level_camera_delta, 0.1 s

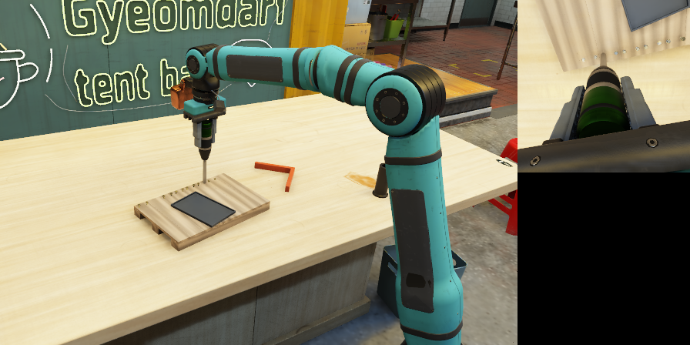R -114 559 1217, 0 100 1, -73 1 -69, 38. Base. Camera 725, 3 47 88, 100 -7 0

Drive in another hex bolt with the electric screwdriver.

R500504500499500500484 B500500500
